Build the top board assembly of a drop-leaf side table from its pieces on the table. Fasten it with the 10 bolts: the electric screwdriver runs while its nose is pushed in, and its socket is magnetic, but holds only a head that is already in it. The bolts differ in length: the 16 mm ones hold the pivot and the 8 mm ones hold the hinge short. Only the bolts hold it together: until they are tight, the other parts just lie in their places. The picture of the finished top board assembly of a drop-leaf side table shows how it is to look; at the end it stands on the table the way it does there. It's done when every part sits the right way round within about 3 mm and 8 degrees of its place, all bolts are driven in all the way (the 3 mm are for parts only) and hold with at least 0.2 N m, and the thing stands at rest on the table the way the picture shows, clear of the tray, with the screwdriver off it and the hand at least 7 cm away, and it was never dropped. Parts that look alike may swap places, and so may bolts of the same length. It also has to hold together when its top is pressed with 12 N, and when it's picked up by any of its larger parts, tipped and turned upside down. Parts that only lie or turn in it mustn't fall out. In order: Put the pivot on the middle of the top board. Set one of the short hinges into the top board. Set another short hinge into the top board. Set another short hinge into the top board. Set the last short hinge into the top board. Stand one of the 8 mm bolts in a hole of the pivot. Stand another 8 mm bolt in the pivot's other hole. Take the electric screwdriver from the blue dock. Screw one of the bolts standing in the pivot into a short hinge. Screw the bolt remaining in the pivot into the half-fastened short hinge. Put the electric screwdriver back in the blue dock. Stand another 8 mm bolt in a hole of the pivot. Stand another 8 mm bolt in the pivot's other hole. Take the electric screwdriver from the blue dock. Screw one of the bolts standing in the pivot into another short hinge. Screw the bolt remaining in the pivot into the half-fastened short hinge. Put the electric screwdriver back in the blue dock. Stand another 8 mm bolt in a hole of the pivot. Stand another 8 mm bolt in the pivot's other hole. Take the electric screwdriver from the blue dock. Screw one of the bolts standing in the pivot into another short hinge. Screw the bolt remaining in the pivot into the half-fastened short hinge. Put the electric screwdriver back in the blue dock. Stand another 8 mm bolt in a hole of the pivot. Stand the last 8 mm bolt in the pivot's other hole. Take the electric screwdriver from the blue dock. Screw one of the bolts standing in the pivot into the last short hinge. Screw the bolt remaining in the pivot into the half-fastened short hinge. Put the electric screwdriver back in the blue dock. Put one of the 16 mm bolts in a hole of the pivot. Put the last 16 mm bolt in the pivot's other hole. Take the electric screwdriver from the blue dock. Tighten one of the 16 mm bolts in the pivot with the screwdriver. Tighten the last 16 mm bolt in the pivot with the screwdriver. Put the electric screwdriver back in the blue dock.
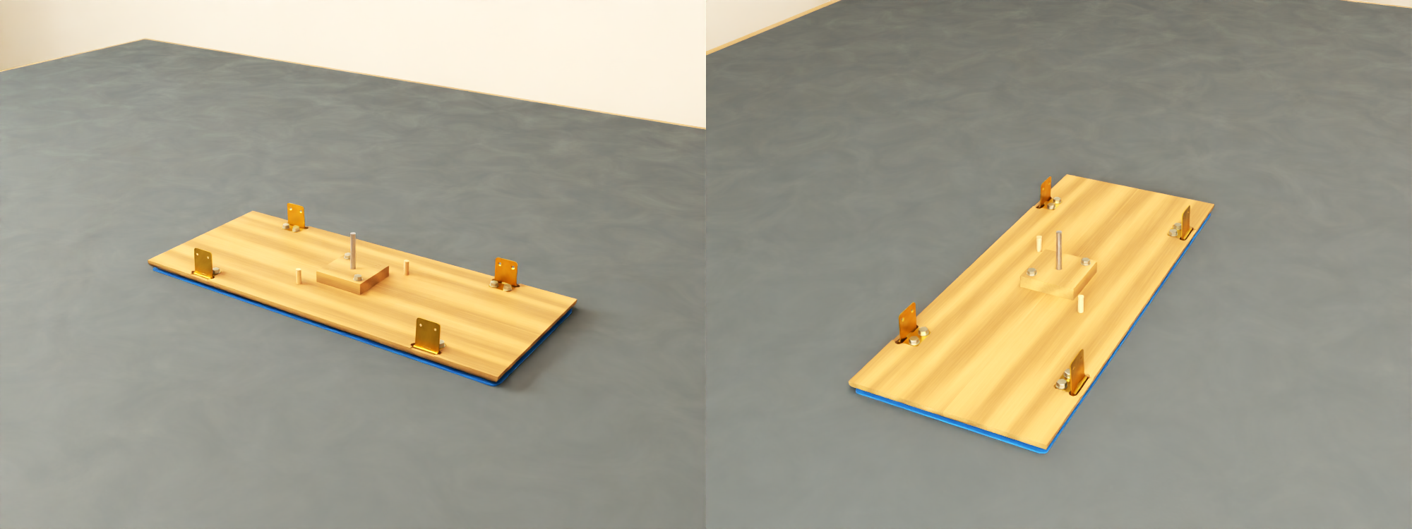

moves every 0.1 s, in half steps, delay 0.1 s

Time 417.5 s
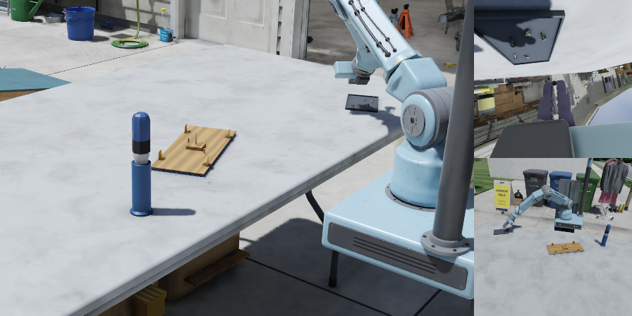C522 R591651788491566574401500488006e568571692

R427500431480486497500
R427504434480484497500e480462464
R425504436479482495500
R425502438479482495500
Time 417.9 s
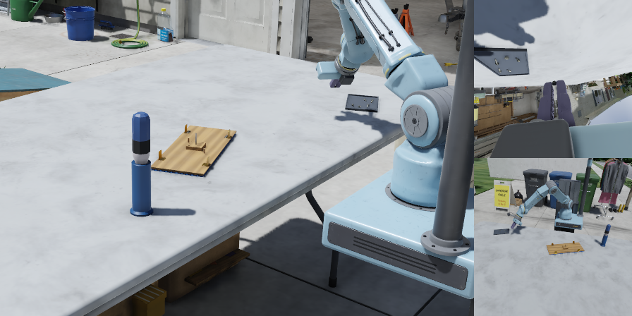C522 R573651772484578561403501474006e563558681

R427502440479482495500
R428502439478482494500
R427500437478480491500
R431498436478480491500
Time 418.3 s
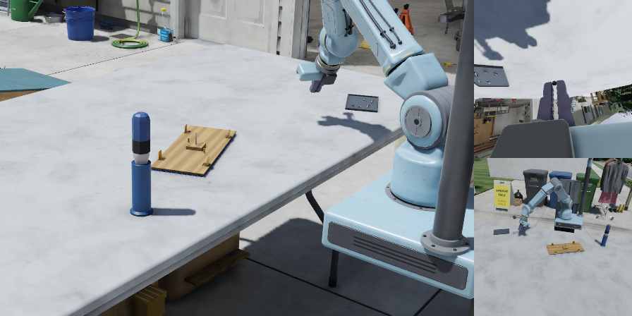C522 R559651760481586548407500463006e560554675

R430498434478482491500
R431498436478482488500
R432500437479480487500
R434504436479480487500
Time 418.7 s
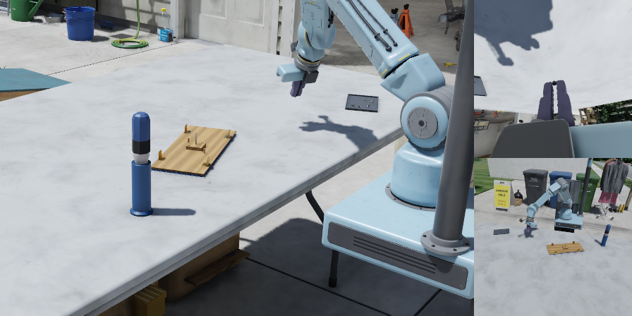C522 R544650746483594531414501449006e549553666

R432504437479480487500
R429502443479480487500
R427498443481480485500
R430498440482480484500
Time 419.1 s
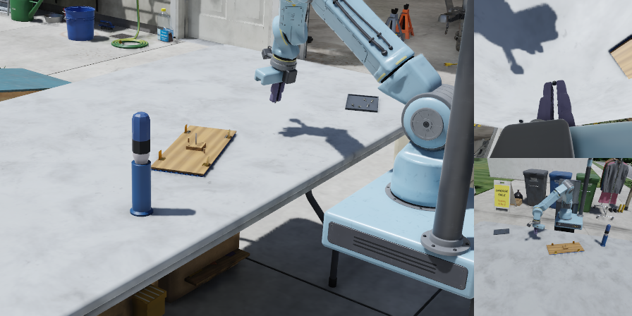C522 R528650731491599512424501435006e538556655

R428500439482480484500
R429500443483480485500
R429502443485482484500
R428504439485482484500
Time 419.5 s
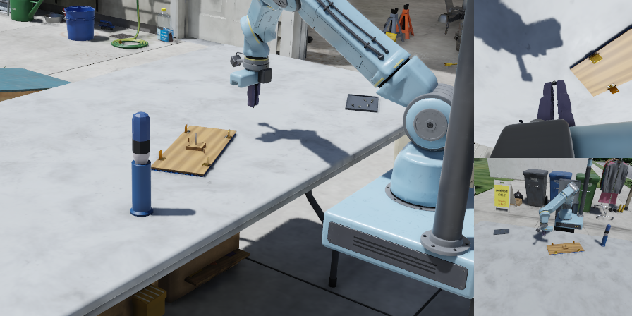C522 R513650717502600500434501425006e530560648

R423504436485482484500
R424500434488484484500
R427500434489484486500
R428504433489484486500
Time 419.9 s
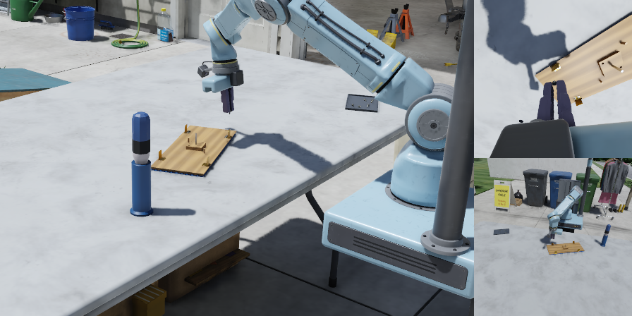C522 R496650703515598491445501417006e522566641

R434506439492486486500
R432510440493488487500
R438510446493490490500
R445512456493490490500
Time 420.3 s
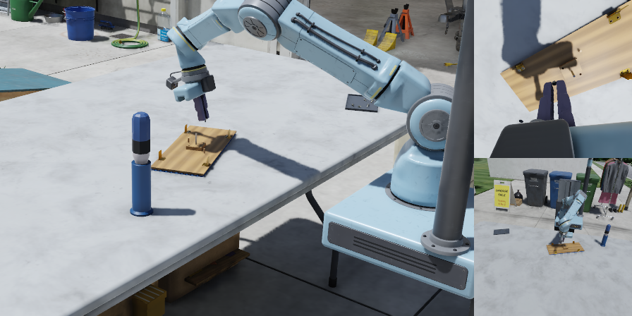C522 R483652691525596488452501412006e518572637

R457524466495492491500
R469536479497494494500
R486536491497496497500
R495530494
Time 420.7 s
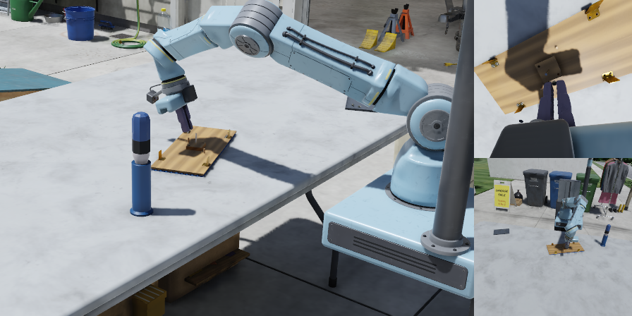C522 R475657684531594487457501410006e513581636

R499520499
hold
hold
R500500500
hold
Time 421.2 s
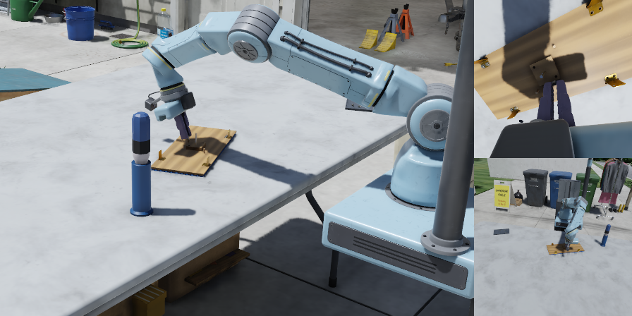C522 R475661684531594486458501409006e512584636

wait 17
R501504499
R501508499
R500508497
R500508497
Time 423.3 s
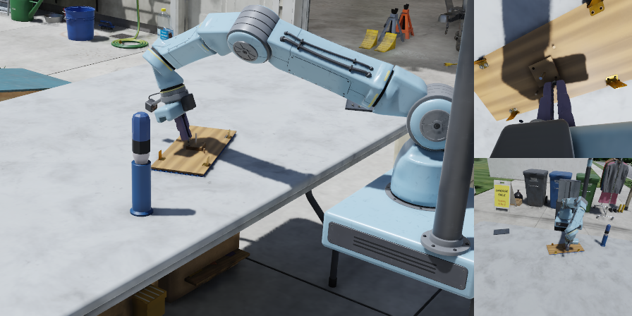C522 R475662684531594486458501409006e512585636

R502508496
R503508497
R501508499
R501508499
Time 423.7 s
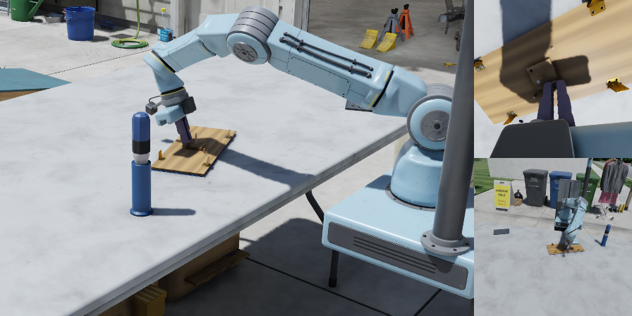C522 R475664683531594486458501409006e512585636

R500508497
R502508496
R501508499
R500500500
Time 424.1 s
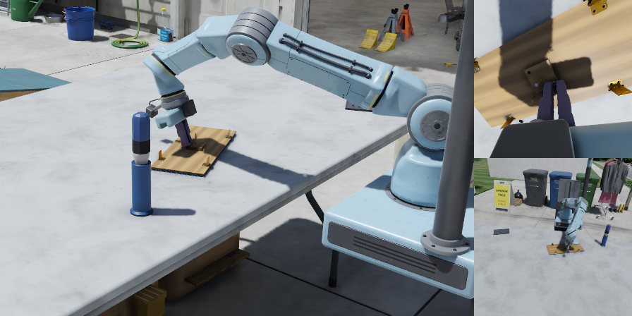C522 R475665683531594487458501409006e511586635

hold
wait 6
R500500500500500500514
R500500500500500500505
hold
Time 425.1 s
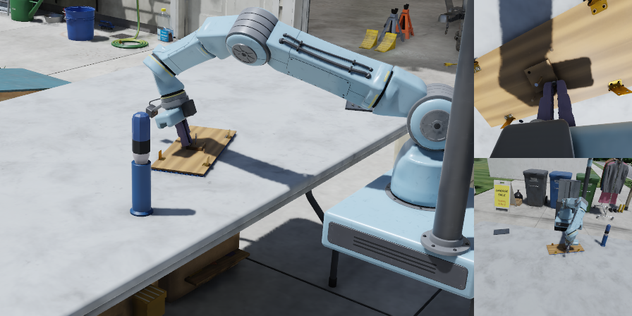C522 R475665683531594486458501409011e511586635

hold
hold
R501500501
R501498501
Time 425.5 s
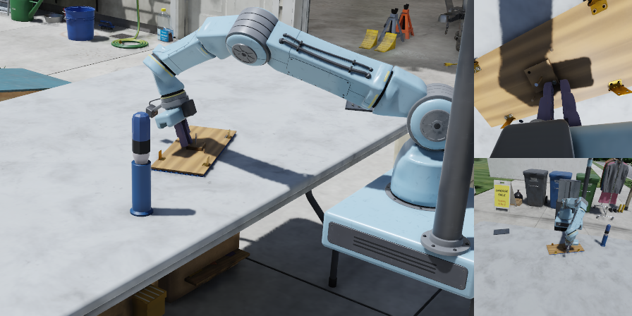C522 R475665683531594486458501409011e511586635

R501494501
R500488500
R503482500
R503478500
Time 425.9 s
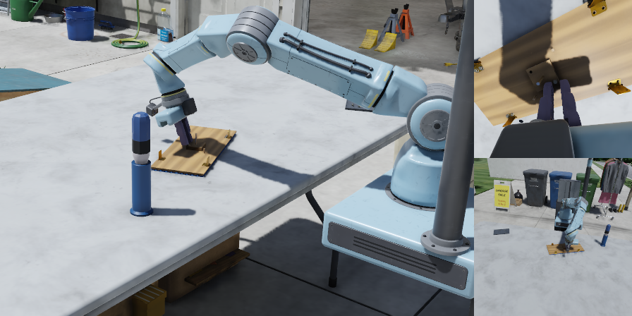C522 R476664683531594486458501409011e512585635

R501478501
R500482500
R501490501
hold
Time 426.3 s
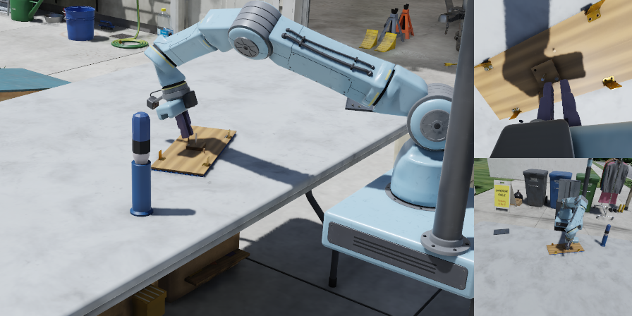C522 R476659683531594486458501409011e513582635

R500500500
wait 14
R500498500
R503480503500498500500
R505456506501494501500
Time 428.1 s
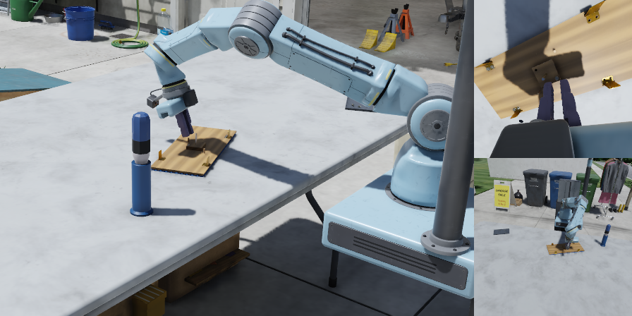C522 R476659683531594486458501409011e513582635

R526460522503482506500
R550482541503470509500
R559496551503462511500
R561498553502456514500
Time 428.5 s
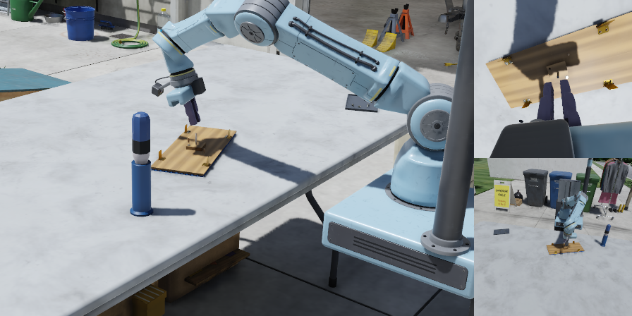C522 R484652690528596493474500404011e518571635

R559498548502454514500
R558498547502452514500
R555498544500452514500
R554500543498452516500
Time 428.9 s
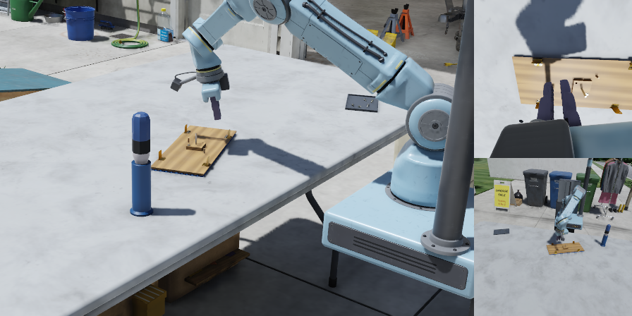C522 R496652700518598502509501400011e526560641

R550502541495454515500
R548502542495452515500
R547502541494452514500
R550502538493452513500
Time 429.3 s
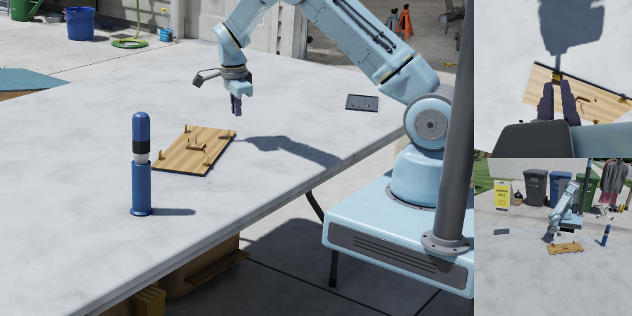C522 R506652709507600503540500408011e535555648

R548500537490452512500
R547498535490450512500
R543498537488450511500
R543498537488450511500
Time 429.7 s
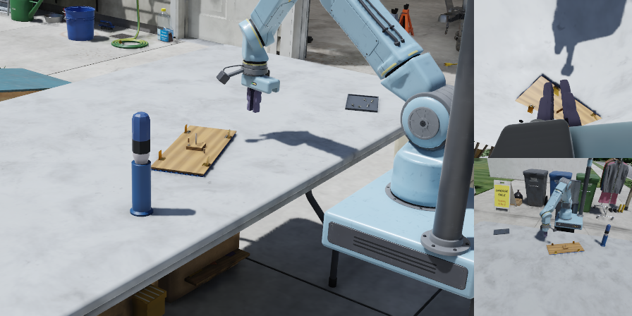C522 R517652718496600496574500432011e550551664

R543500537487452510500
R543496534486452508500
R543498534486450505500
R544502532484448504500
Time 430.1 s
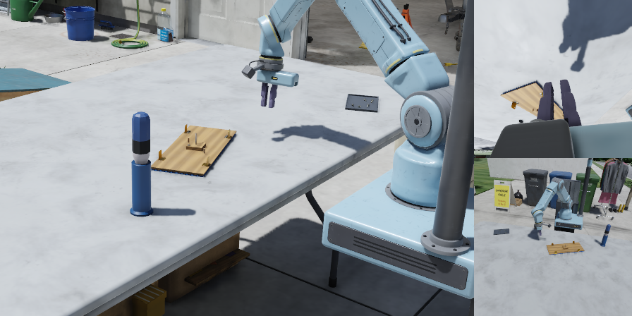C522 R525652725494599486591500459011e558553673

R542502532484450504500
R541502535484450504500
R543500534484452501500
R543500531484452498500
